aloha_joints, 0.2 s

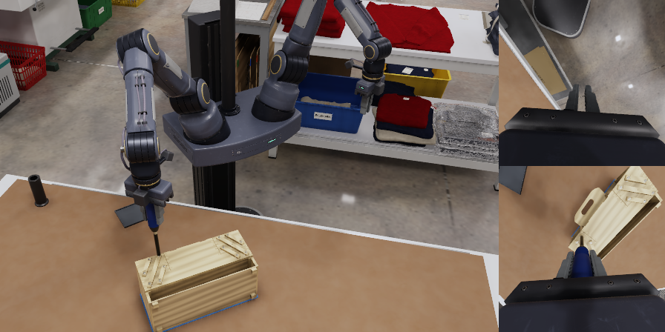R joints 40 26 12 76 -24 69 32, 448 -508 303, 1 1 -100, 82 57 1, 30. L joints -8 3 -23 116 -21 58 11, 345 330 312, 0 -1 -100, -26 97 -1, 11. Torso joints 593. Base. Camera 1339 -799 1186, -66 43 -62, 54 84 2
[-0.139, 0.055, -0.398, 2.025, -0.370, 1.006, 0.196, 0.10, 0.693, 0.461, 0.204, 1.323, -0.411, 1.210, 0.558, 0.27, 0.593, 0.000, 0.000, 0.000]

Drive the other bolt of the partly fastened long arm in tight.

[-0.139, 0.055, -0.398, 2.025, -0.370, 1.007, 0.196, 0.10, 0.634, 0.460, 0.118, 1.321, -0.379, 1.206, 0.931, 0.00, 0.593, 0.000, 0.000, 0.000]
